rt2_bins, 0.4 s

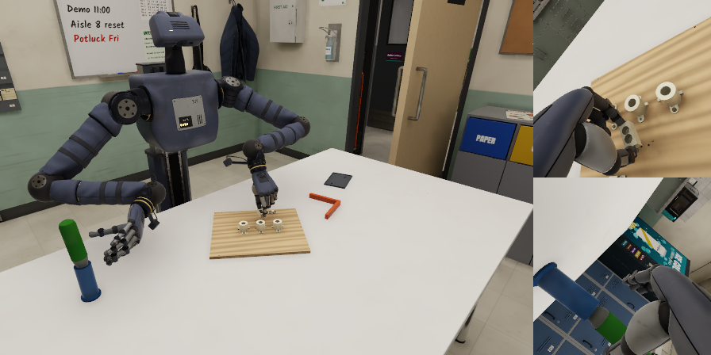R 399 -453 129, -3 -99 -10, 99 -1 -15, 96, tips 15 -12 123, 21 105 124, 4 106 126, -12 107 122, -29 104 102. L 449 56 53, 2 2 -100, -94 34 -1, 15, tips 15 -26 124, 15 -69 125, 6 -44 67, -10 -41 60, -22 -40 54. Camera 1186 -616 624, -66 63 -41, 69 73 0

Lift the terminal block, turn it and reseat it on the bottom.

0 128 128 128 128 128 128 0 128 128 128 128 128 128 128 128 128 128 128 128 128 128 128 126 128 131 128 128 48 253 127 129 128 127 127 128 128 128 126 128 127 126 128 127 126
